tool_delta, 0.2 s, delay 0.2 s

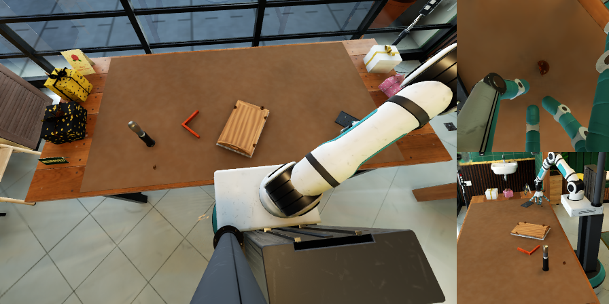R 623 790 387, 0 100 0, -99 0 16, 26, tips 0 -21 146, 113 -36 129, 12 17 146, -12 17 146, -113 -37 129. Base. Camera 836, 0 92 38, 100 0 0

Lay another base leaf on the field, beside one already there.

R506504500500500466501t500500500i500500500m500500500r500500500l500500500 B500500500
